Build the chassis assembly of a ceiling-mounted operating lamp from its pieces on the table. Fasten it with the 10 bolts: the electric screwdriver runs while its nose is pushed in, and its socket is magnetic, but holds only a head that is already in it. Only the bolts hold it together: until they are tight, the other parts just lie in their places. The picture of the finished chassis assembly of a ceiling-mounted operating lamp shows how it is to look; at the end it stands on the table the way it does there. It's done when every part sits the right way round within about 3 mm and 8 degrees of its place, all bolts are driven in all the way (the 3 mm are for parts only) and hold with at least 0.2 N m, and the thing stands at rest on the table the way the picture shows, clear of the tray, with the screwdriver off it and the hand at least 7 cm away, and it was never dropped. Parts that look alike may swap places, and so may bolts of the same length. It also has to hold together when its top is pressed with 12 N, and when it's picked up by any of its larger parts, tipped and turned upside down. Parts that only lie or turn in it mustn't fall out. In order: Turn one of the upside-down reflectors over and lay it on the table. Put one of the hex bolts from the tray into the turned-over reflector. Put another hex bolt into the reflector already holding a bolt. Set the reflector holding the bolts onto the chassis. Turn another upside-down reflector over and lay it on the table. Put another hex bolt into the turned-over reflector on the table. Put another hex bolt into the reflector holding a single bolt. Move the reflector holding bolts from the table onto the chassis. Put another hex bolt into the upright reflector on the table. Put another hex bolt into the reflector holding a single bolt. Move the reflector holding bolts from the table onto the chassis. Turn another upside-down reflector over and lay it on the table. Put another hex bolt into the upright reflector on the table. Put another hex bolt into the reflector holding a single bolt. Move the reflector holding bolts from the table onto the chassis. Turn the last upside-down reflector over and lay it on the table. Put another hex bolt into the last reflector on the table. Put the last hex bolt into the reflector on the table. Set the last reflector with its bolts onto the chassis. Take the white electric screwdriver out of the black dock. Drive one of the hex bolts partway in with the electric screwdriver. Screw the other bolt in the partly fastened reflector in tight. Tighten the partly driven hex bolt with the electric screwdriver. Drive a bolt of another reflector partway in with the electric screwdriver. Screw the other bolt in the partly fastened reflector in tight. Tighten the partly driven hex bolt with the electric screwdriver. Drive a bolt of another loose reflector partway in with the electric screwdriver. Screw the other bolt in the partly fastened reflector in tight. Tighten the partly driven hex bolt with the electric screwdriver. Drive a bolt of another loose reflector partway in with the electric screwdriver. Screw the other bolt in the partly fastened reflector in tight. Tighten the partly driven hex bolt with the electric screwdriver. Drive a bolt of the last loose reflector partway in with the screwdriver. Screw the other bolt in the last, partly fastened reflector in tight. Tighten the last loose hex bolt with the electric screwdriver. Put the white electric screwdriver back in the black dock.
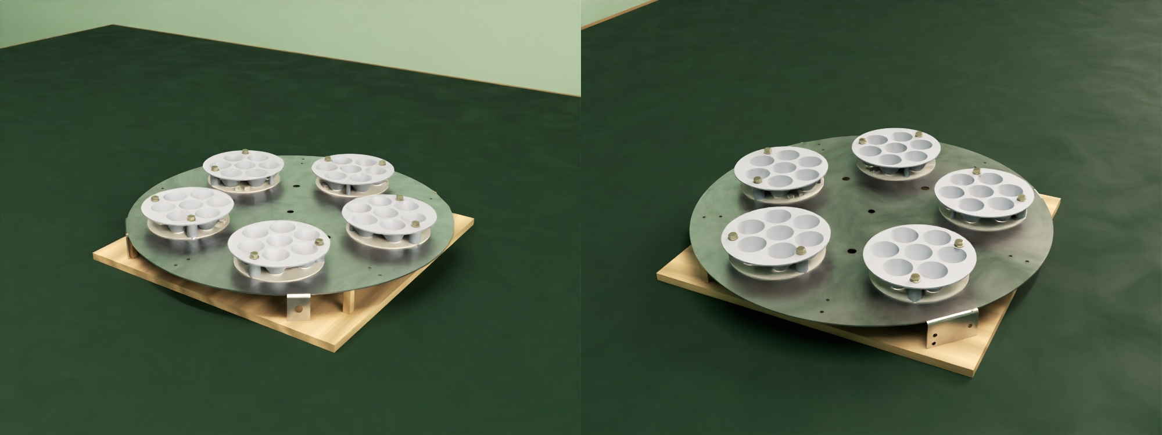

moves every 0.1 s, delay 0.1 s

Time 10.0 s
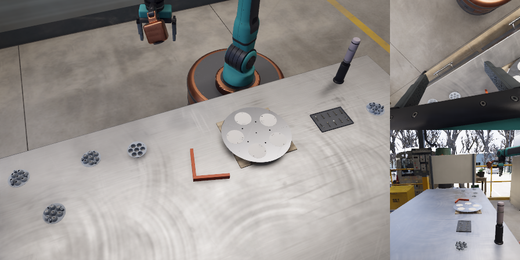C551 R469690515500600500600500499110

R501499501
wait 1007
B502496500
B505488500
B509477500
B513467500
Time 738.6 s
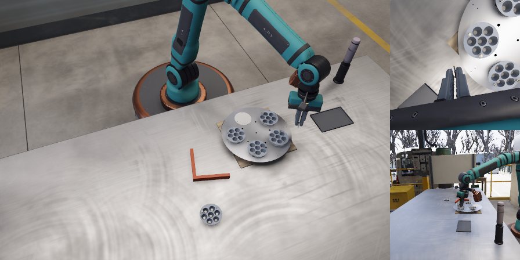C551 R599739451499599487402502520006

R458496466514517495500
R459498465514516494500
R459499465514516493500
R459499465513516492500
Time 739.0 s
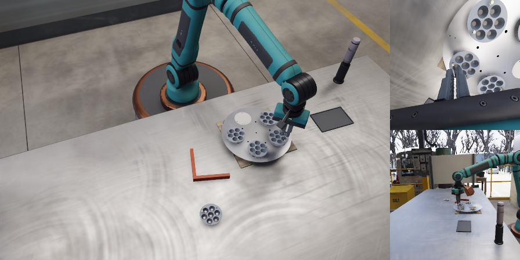C551 R583738437506600507410502543006

R459499465513517492500
R460499465512517491500
R461500464512517491500
R461501464511516490500
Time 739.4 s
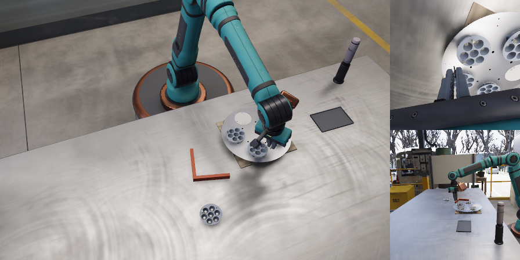C551 R569738424520596520421503561006

R461502464511516490500
R461503464510516489500
R461503464510517488500
R461502464509517487500
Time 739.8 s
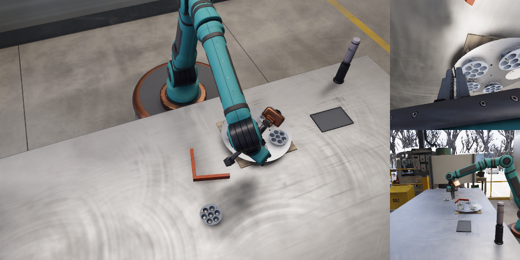C551 R557739412535590527434503575006

R461502464509517487500
R461502463508517487500
R461502462507517487500
R461502461506517486500
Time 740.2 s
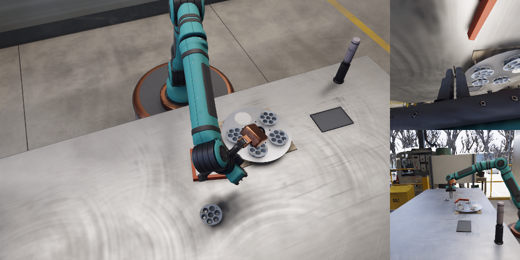C551 R542741397556578527454503589006

R461501461505517486500
R461501461505517485500
R463502462504516486500
R468509467503514487500
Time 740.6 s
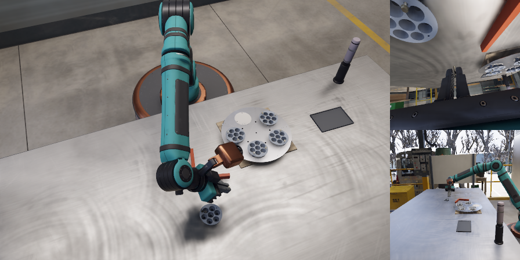C551 R528742382574565518474503596006

R476515475502511490500
R487520486
R495520494
R499515499
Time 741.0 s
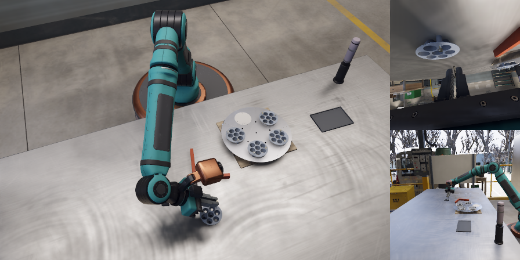C551 R522748375581557512483503599006

R500509501
hold
R500501501
hold
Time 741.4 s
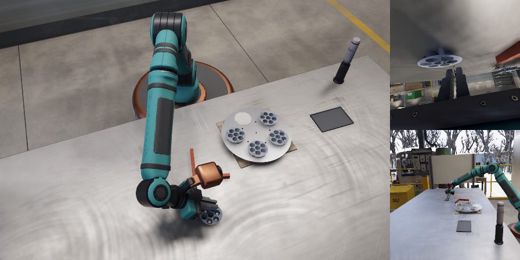C551 R521751375581558512484503599006

hold
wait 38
R501499501
R501500501
R501501501
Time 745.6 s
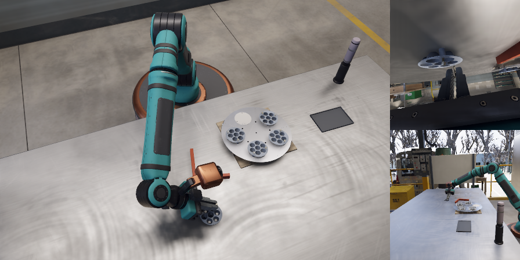C551 R522751375581558512483503599006

R500502501
R500502501
R500502501
hold
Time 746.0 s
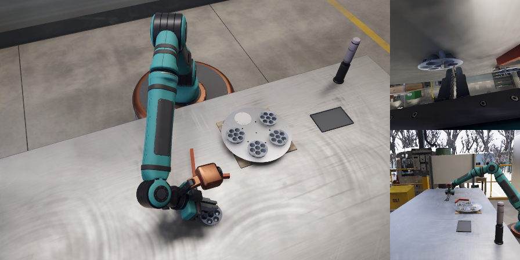C551 R522752375581558512483503599006

hold
hold
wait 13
R500499501500500500515
R500499501500500500508
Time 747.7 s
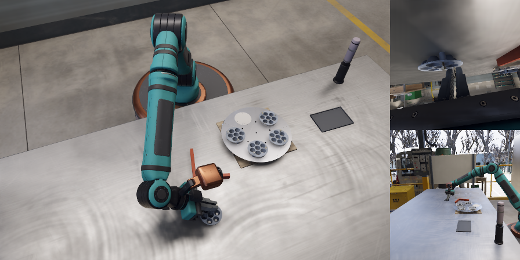C551 R522752375581558512483503599019

hold
hold
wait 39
R500497501
R500492501
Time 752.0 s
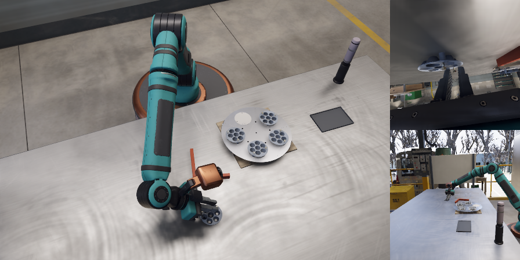C551 R522753375581558512483503599014

R500486501500501500504
R500481500499503502500
R500479499499505505510
R499485497499509510500
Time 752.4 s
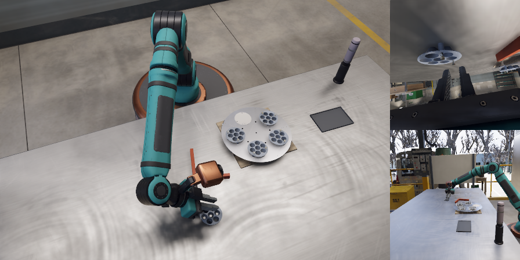C551 R521747375580560509486503599025

R499493496499512513508
R499499495499514515500
R499501495499515515507
R498501495500515516500
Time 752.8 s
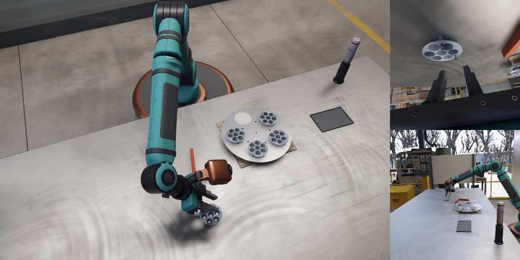C551 R521746373569572497501503600040

R497500496501515516508
R497500497502514516500
R497499497502514515508
R497500497503515515500
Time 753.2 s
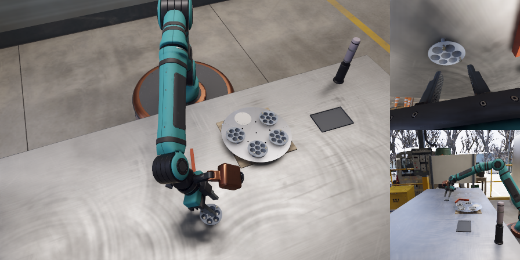C551 R520747372553584488519502598056

R497500497504515515507
R497499498505515515500
R496499499505514514508
R497499499506514514500
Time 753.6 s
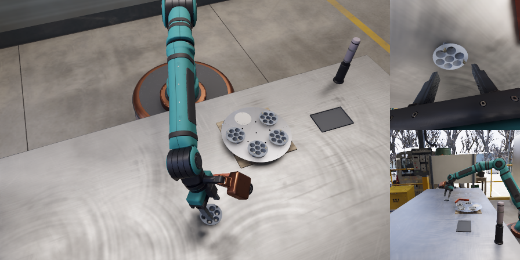C551 R519747370534593485536502593071

R497499499506514514507
R497499499507515514500
R497499499508515513506
R497499500508514512500
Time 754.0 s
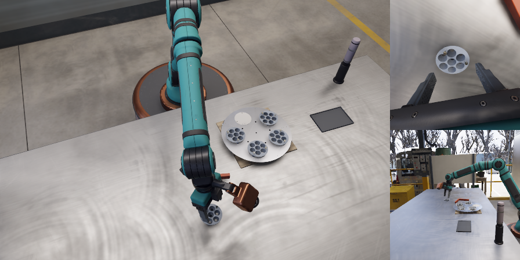C551 R518747370516598489552501585084

R498499500508512511504
R498498501507510509500
R498498501506509507500
R498499501504506505500
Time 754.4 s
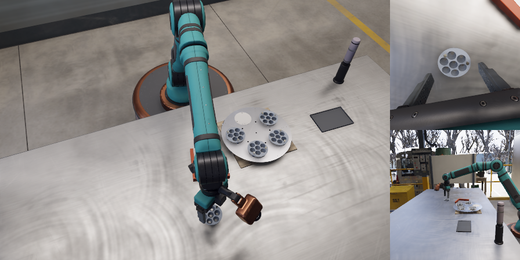C551 R517747370503600497564500577088

R499499501503504503500
hold
R500498501500501500505
R500498501500500500500
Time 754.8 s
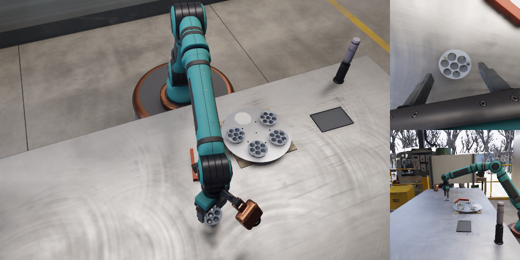C551 R517747370500600499566500575091

hold
R500499501500500500497
hold
hold
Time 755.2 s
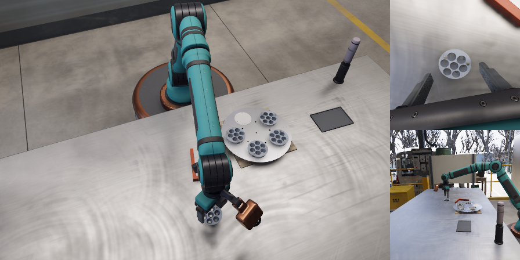C551 R517747370500600499566500575090

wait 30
R499502501500500500496
R499508501
R499515501
R499521501
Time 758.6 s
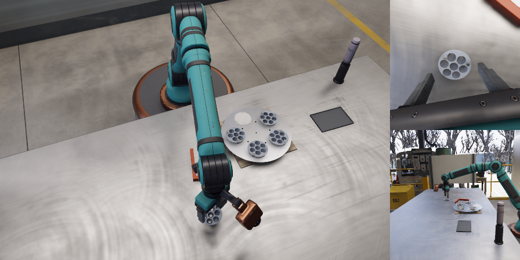C551 R517749370500600499566500575086

R499521501
R499517501
R499509501500500500503
hold
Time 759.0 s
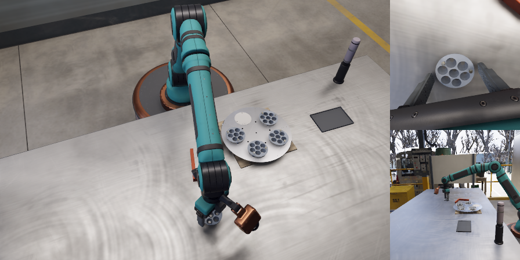C551 R517756370500600500566500575086

hold
R500499501500500500484
hold
hold
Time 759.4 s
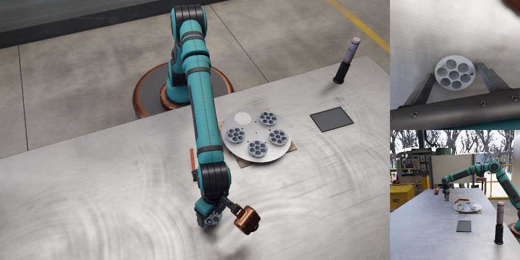C551 R517757370500600500566500575085

hold
hold
R499498500499500500495
hold
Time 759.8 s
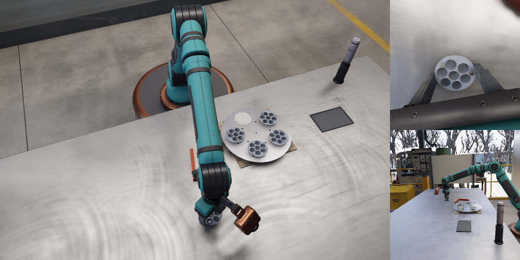C551 R517757370500600500566500575074

hold
hold
hold
hold
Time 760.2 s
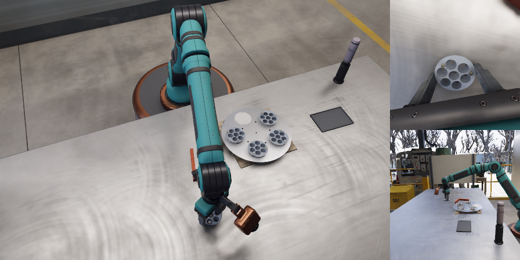C551 R517757370500600499566501575074

hold
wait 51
R500496501
R499490501
R500481502
